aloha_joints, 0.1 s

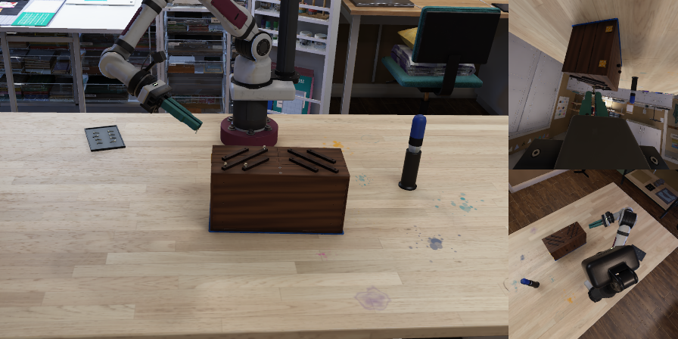R joints 55 40 97 21 105 -2, 353 -160 209, 44 78 -44, -89 44 -11, 6. Camera 1669 -161 808, -87 9 -48, 8 100 4
[0.958, 0.701, 1.689, 0.373, 1.837, -0.040, 0.07]

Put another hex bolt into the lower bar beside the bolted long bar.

[0.876, 0.779, 1.700, 0.533, 1.894, -0.030, 0.01]
